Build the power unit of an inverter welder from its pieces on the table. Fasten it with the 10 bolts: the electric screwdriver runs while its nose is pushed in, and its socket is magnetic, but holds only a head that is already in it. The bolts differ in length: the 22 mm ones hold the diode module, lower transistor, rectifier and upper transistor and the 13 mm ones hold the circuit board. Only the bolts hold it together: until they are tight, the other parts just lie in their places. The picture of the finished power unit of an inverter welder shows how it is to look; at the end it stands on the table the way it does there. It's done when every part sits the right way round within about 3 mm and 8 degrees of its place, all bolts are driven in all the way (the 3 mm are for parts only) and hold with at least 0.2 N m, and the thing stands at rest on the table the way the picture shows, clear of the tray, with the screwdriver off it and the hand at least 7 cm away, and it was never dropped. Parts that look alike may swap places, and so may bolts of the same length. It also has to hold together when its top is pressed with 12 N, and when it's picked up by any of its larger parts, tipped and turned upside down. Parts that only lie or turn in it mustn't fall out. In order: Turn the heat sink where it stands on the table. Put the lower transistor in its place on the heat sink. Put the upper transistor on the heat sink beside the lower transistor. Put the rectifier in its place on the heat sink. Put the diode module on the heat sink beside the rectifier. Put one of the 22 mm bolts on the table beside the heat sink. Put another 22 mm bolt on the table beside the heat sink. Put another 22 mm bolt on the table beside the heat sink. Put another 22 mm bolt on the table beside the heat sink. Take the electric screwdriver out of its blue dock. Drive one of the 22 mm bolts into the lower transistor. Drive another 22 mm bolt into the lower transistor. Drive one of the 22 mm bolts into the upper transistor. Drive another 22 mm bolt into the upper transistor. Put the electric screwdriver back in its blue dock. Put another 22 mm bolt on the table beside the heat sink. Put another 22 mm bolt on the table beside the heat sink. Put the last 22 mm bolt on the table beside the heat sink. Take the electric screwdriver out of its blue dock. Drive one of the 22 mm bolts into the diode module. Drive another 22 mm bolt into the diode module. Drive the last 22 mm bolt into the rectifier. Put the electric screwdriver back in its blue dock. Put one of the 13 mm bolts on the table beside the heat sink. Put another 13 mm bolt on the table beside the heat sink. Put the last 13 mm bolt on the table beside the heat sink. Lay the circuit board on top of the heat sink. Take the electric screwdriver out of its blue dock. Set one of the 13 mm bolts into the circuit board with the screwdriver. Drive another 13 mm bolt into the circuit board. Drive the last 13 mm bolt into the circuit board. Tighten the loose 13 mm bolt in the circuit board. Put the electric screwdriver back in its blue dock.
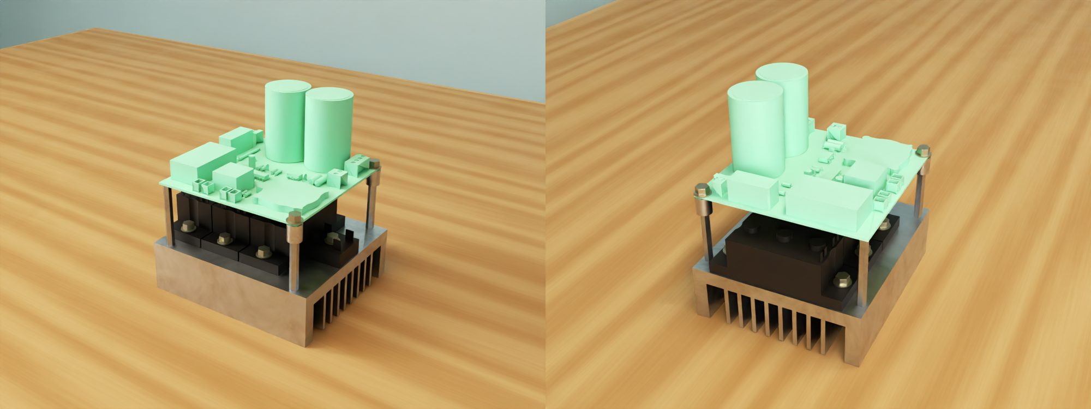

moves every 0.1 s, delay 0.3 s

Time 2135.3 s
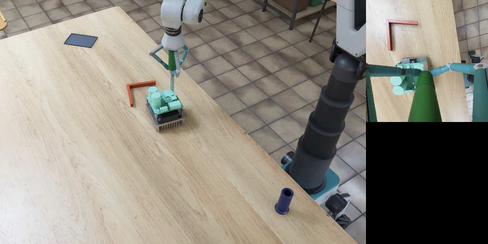C547 R491748546498600500597502475022t500481665i514507665m484507666e544648615

R514465491506494509500
R522473486510491514500t500517490
R529482481514488519500e493503491
R534491476517485522500
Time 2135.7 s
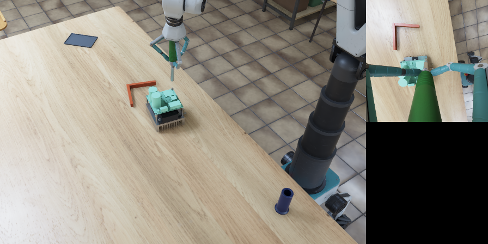C547 R492736545496600502597505476022t500481665i514507665m484508666e545645617

R536498474519484523500t500518489
R535505475519485522500
R533513479517487520500
R529523487511488518500t500517490
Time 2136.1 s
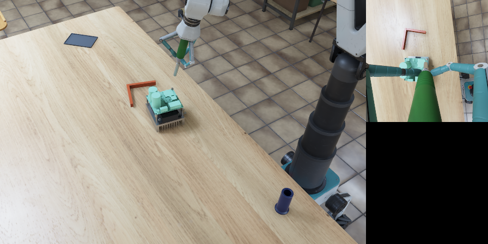C547 R498729541476596514596526491022t500481665i514507665m484508666e542646614

R526532496504489516500
R525541507496488515500t500518489
R525548516488487515500
R526552523482485516500
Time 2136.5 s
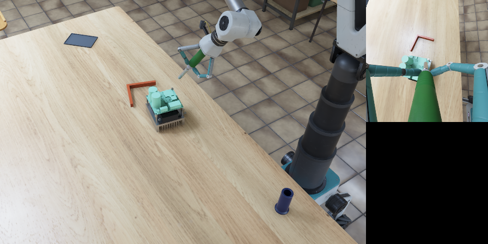C547 R506732534451583526587547513022t500481665i514507665m484508666e537656602

R527554528478483517500t500517490
R528555529478482518500
R529555529478482519500t500518489e527506529
R528553525481483518500
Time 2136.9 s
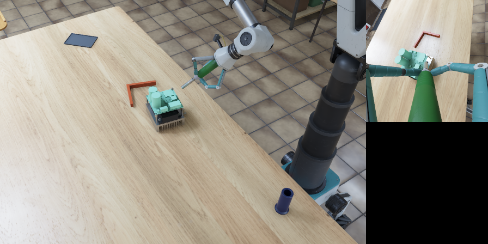C547 R512747536434574512574564519022t500481665i514507665m484508666e543664609

R524550521484485517500
R519542515489489514500
R514533511492492511500
R510523506496496507500
